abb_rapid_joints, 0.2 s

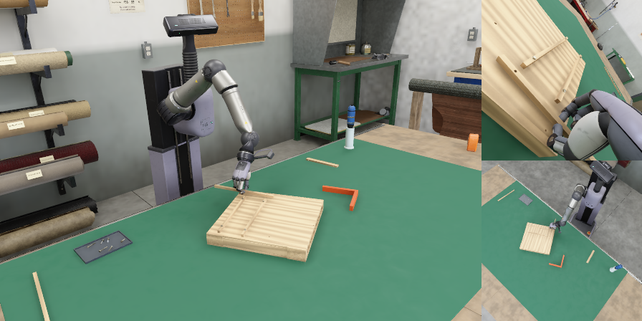R joints 133 -8 -5 102 -51 -37 125, 499 -251 41, 0 -1 -100, 18 -98 1, 0, tips 15 32 90, 16 48 91, 5 38 53, -9 36 47. Torso joints 668. Base. Camera 1242 -1239 654, -56 74 -37, 81 59 -4
MoveAbsJ [133.2,-7.7,-5.4,102.5,-51.2,-36.8,125.2], vmax, fine, tool0;
g_MoveTo 0.0;
Set_thumb [15.1,31.5,90.3];
Set_index [15.8,47.8,90.8];
Set_middle [5.4,37.6,53.1];
Set_ring [-8.6,35.8,47.3];
Set_torso [667.8];
Set_base [0.0,0.0,0.0];

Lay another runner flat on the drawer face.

MoveAbsJ [131.2,-6.3,-3.4,95.0,-49.2,-41.7,120.7], vmax, fine, tool0;
g_MoveTo 0.1;
Set_thumb [15.6,35.0,88.2];
Set_index [16.5,43.7,88.7];
Set_ring [-8.6,36.0,47.5];
Set_base [0.1,0.1,0.0];
